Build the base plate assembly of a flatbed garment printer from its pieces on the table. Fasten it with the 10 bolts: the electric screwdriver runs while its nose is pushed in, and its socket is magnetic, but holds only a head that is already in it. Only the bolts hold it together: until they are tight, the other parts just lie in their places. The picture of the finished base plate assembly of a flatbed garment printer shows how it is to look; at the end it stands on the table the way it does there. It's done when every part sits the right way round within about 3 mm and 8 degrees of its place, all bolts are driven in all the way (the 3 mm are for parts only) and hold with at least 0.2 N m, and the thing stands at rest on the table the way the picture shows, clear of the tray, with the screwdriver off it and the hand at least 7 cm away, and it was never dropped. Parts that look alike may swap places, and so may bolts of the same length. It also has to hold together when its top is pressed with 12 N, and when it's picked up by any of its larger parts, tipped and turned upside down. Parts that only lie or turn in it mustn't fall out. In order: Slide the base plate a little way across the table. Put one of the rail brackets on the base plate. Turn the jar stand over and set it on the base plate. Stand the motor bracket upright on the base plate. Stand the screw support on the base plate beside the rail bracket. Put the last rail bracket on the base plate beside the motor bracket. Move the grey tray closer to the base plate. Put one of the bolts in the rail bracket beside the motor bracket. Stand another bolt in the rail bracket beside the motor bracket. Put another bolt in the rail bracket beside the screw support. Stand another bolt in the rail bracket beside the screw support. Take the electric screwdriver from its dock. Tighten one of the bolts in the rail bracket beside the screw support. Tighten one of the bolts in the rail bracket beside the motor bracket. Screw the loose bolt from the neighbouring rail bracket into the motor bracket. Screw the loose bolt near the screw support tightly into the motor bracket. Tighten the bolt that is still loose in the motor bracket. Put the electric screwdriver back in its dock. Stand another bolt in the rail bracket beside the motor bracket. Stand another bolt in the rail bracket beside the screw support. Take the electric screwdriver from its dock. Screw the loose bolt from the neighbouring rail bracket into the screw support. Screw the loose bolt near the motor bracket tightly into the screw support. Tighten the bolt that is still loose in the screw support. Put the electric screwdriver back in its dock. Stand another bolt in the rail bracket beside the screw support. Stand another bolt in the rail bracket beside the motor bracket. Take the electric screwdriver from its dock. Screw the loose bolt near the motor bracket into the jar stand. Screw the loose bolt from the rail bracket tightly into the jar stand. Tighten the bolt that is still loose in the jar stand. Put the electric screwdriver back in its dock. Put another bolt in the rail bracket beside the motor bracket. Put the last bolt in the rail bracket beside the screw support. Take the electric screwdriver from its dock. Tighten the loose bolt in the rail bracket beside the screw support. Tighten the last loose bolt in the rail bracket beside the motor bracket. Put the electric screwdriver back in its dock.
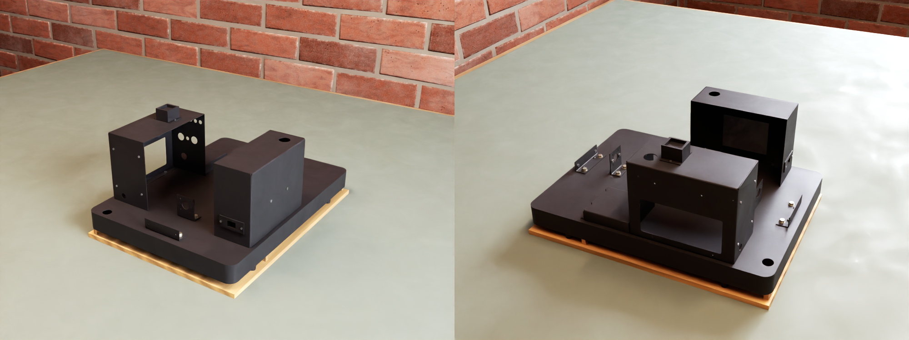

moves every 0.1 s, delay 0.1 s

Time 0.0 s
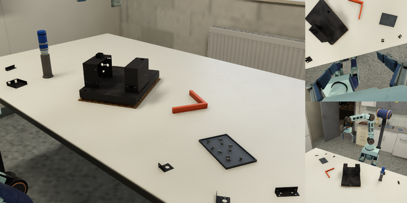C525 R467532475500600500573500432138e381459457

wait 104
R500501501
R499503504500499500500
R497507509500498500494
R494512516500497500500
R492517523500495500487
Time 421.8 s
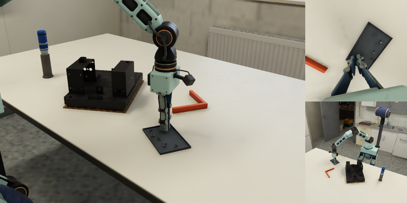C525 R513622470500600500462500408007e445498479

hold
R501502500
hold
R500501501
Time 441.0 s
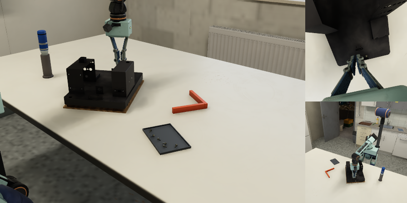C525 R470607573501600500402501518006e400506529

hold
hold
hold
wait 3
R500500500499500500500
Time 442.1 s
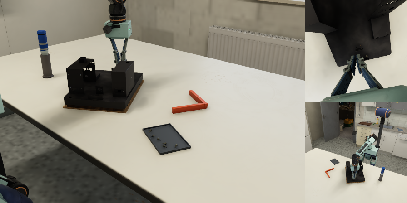C525 R470608573502600500402502518006e400506530

hold
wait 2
R500503500e498506502
R500508500
R500510500e500511501
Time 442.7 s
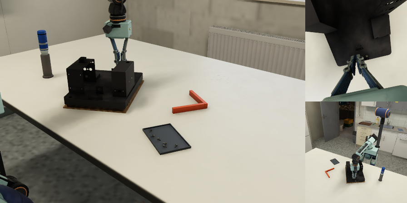C525 R470609573502600500402502518006e399508530

R500507500
hold
hold
hold
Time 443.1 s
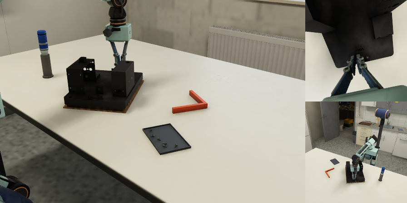C525 R470611573502600500402502518006e399510530

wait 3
R500502500
R500504500
hold
hold
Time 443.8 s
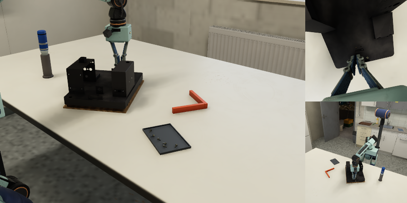C525 R470612573502600500402502518006e399510531

hold
hold
hold
hold
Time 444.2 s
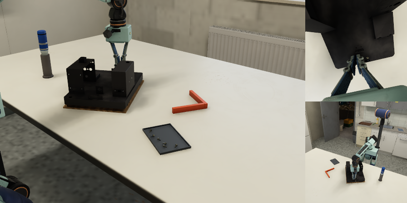C525 R470612573502600500402502518006e399510531

hold
R500501500
hold
R500501500
hold
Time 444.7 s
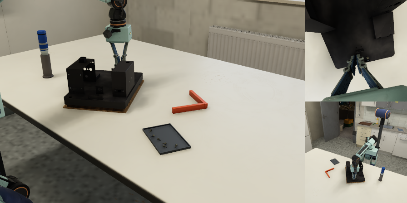C525 R470612573502600500402502518006e399510531

hold
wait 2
R500501500500500500507
hold
hold
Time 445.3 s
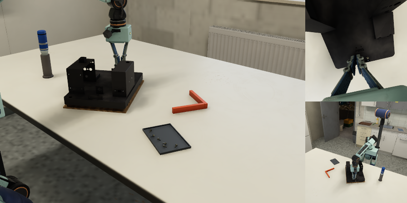C525 R470612573502600500402502518007e399510531

hold
R500501500500500500508
hold
hold
hold
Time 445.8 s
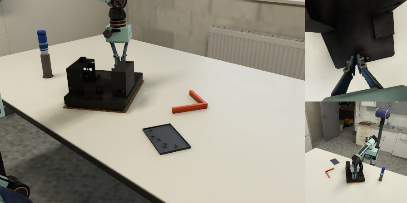C525 R470612573502600500402502518007e399510530

R500501500499500500515
hold
R499501500500500500493
hold
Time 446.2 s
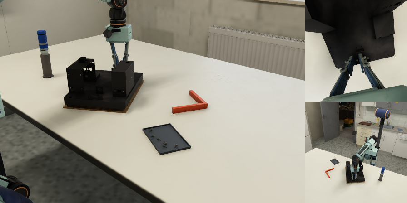C525 R470612573502600499402502518020e399510531

hold
hold
hold
hold
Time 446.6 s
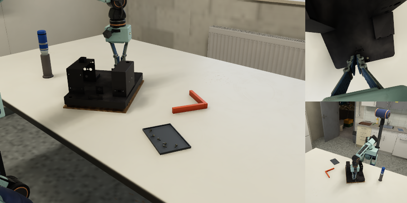C525 R470612573502600500402502518007e399510531

hold
hold
R501501500500500500505
hold
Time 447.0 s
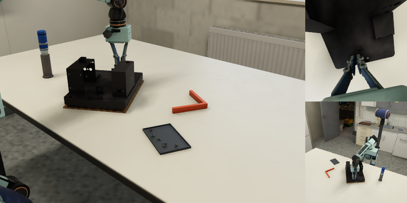C525 R470612573502600500402502518007e399511531

hold
hold
hold
hold
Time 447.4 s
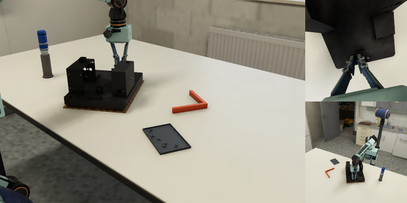C525 R471612573502600500402502518012e399511531

hold
R499501500500500500503
R499501500500500500503
R499501500500500501503
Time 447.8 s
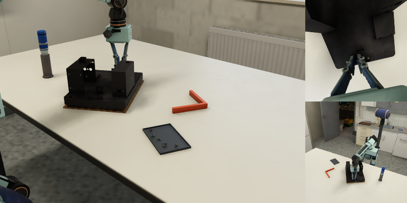C525 R471612573502600500402502518014e399510531

R499501500500500501495
hold
hold
hold
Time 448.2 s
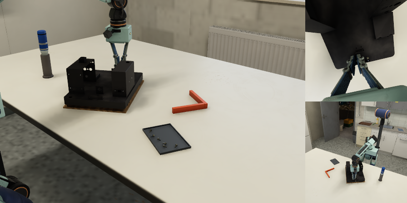C525 R470612573501600500402501518009e400510530

hold
hold
R500499501
R500496501
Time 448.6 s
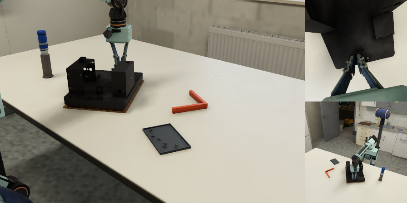C525 R470612573501600500402501518010e400510530

R500494500
R500495500
hold
hold
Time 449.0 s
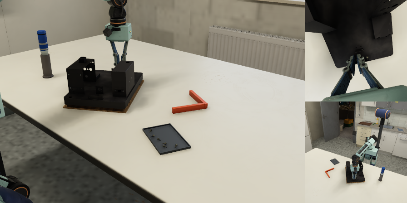C525 R470611573501600500402501518010e399510530

hold
hold
hold
hold
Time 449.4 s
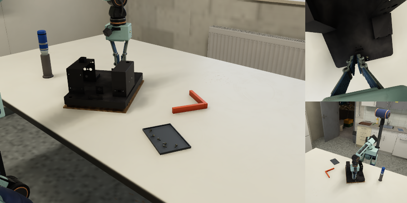C525 R470611573501600500402501518010e400510530

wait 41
R500497500
R500493500500500501500
R499488500500498501500
R497482501500496500503
R491478502500491500500
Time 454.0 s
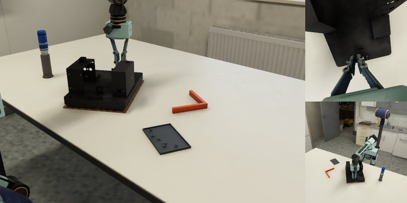C525 R470606573501600500401501515013e399507529

R485476502500485500505
R479477503500479500500
R473477506500472500503
R469478507499468500500
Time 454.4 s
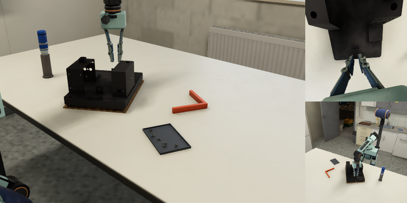C525 R461595575501600501401501483022e393498525

R467479507499466501505
R466479507499465501500
R466479507500466500504
R465479508500466500500
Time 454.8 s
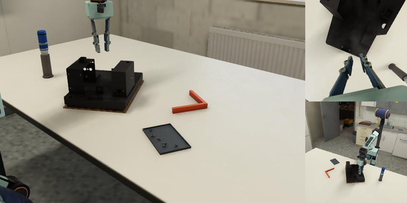C525 R446586578501600500423501436033e385488520

R464479508499465501504
R465479509499465501500
R466480509500465501504e487488490
R466481508500466500500
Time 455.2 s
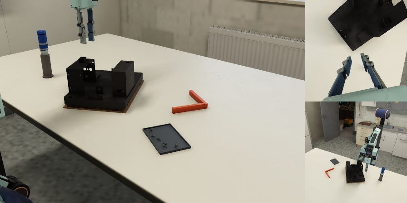C525 R432578581501600500460501408040e379482514

R464481508500465500504
R464481509499466501500
R463482510499465501504
R463485511500465500500
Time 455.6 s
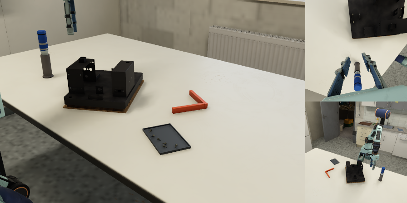C525 R417569585501600500512500401049e375477510

R463486511500465500504
R463487510500466501500
R462490509500467501500
R464492507500470500503
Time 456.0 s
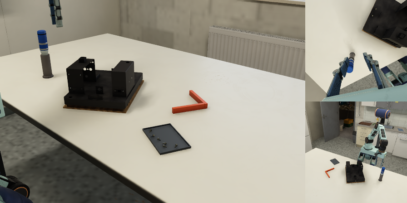C525 R400563589500600500561500420056e372475508

R469493505500474500504
R478495504500481501500
R485496503500488501500
R492498502499494500500
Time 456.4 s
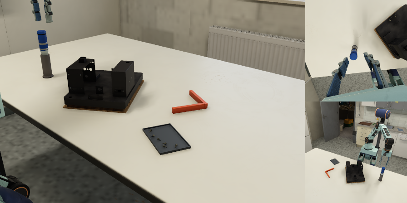C525 R388561592500600501585500447060e370475507

hold
R500500500
hold
hold
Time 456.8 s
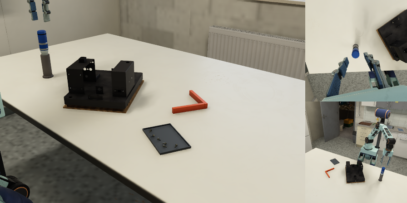C525 R387560592500600500586499449060e370475507

hold
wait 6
R500502500
R500505500
R499510500
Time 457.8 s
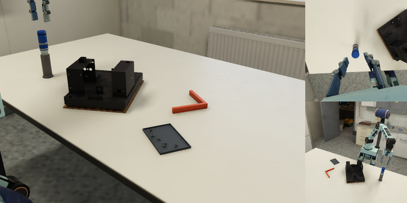C525 R387562592500600500586500449060e370475507

R498515500
R498520499
R498524500
R498528500
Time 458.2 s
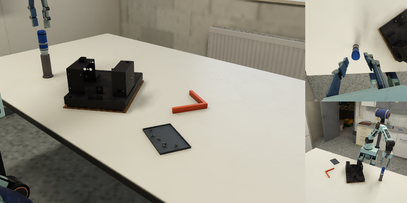C525 R386571592500600500586500449060e370476509

R499529500
R500531499
R500530500
R500527501e497508508
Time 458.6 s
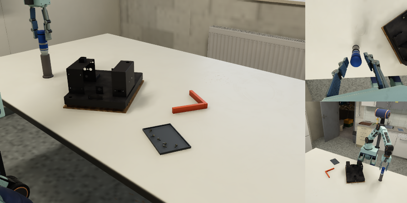C525 R386583592500600500586499449060e370479513

R500522501
R500515500501499500500
R500509500
R500504500
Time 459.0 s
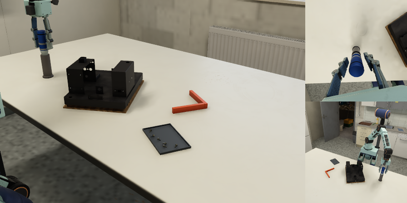C525 R386590592500600500587500450060e369482515

R500502500
hold
hold
hold
R500500500500500500460
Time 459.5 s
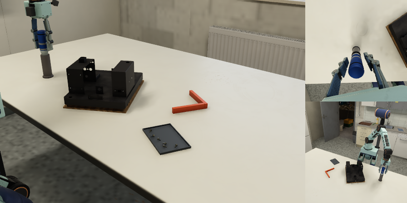C525 R386591592500600500587500450060e369482515

R500500500500500500460
R500500500500500500460
R500500500500500500460
hold
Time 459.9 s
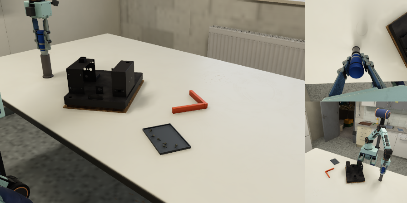C525 R386591592500600500587500450036e369482515

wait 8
R500499500
R500496500
R500491500
R500483500
R501476500
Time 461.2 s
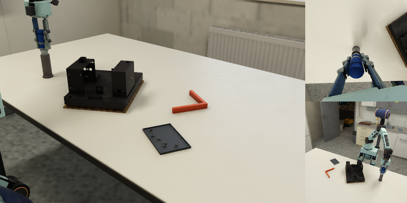C525 R386589592500600500587500450036e369481514

R501469500
R501464499
R500462499
R500462499
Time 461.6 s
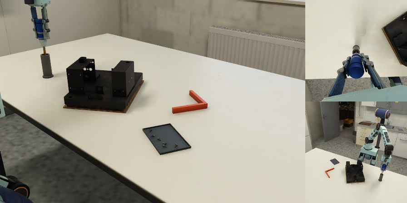C525 R386575592500600500587500450036e369477509

R501467498
R505471497
R512478493
R519483489
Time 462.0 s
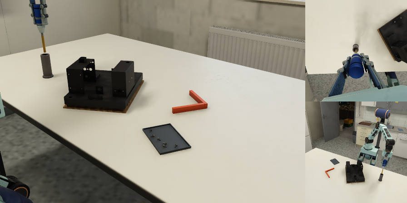C525 R388561591500600500587500450036e371474505

R526488484
R530491481
R528492482
R522494486
